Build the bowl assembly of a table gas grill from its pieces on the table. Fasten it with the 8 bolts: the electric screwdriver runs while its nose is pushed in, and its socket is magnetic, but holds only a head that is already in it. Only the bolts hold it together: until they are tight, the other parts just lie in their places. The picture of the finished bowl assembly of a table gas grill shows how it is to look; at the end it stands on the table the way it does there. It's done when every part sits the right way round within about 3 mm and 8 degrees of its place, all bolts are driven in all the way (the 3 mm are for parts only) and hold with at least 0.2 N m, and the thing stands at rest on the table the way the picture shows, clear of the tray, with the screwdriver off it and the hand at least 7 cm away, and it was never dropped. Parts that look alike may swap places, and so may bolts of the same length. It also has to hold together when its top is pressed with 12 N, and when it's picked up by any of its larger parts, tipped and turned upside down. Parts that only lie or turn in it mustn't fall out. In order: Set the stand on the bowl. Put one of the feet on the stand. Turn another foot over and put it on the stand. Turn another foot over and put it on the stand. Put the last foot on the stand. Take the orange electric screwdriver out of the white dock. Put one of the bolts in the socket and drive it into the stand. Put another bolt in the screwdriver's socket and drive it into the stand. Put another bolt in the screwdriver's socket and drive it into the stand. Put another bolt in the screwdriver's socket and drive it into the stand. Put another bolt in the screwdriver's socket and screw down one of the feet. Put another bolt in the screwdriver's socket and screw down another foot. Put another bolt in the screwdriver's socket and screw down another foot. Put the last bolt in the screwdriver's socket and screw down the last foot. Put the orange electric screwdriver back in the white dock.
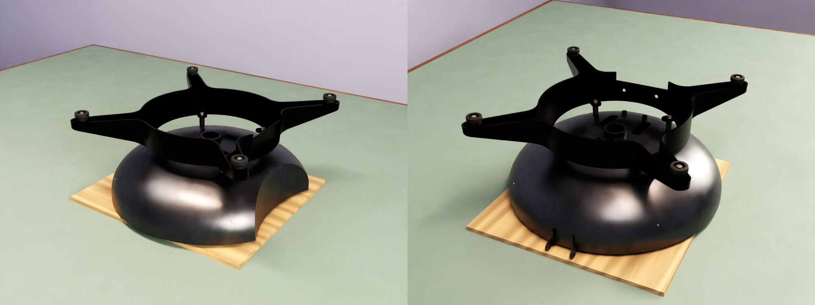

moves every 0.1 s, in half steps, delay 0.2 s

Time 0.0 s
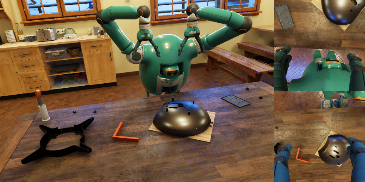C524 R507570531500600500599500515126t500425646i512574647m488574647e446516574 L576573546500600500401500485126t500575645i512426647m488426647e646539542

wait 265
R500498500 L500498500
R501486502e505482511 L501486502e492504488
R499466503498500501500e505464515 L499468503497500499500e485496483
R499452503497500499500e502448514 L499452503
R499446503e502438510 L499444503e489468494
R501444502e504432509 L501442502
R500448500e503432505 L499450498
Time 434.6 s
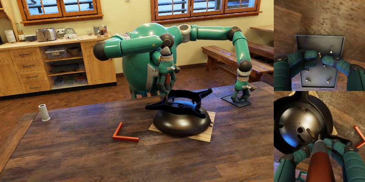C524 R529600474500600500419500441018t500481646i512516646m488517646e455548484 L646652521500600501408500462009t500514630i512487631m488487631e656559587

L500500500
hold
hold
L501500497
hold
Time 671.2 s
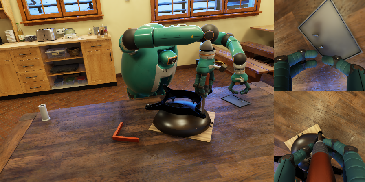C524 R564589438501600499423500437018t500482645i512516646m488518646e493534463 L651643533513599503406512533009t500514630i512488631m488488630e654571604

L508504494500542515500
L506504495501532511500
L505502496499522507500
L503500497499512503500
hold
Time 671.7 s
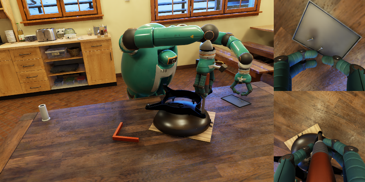C524 R564589438501600499423500437018t500482645i512516646m488518646e493534463 L652644531501600501423500564009t500514630i512488631m488488630e654571604

hold
L500502500501500502500
hold
L500500500500500500500
hold
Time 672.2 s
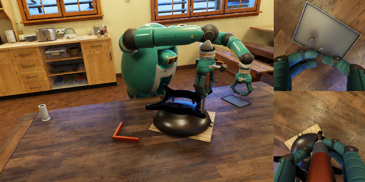C524 R564589438501600499423500437018t500482645i512516646m488518646e493534463 L652644531499600501425499567009t500514630i512488631m488488630e654571604

hold
L501502497
L502506499
L502510499
L500512500
L499512498
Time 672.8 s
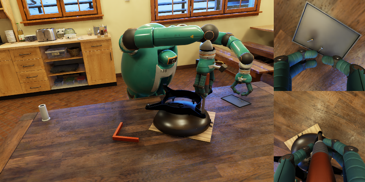C524 R564589438501600499423500437018t500482645i512516646m488518646e493534463 L653644531500600501425500567009t500514630i512488631m488488630e654571604

L500512500
L500512500
L500512500
L502512499
L502512499
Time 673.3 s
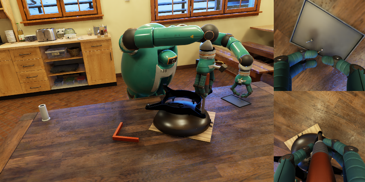C524 R564589438501600499423500437018t500482645i512516646m488518646e493534463 L653647532500600501425499567009t500514630i512488631m488488630e654573604

L499512498
L499512498
L502512499
L502510499
L500508500
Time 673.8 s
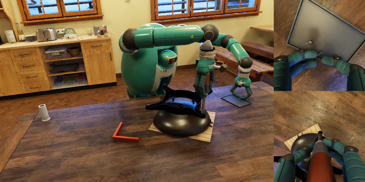C524 R564589438501600499423500437018t500482645i512516646m488518646e493534463 L652650531500600501425499567009t500514630i512488631m488488630e653574604

L500506500
L499506498
L501508497
L500500500
L500500500
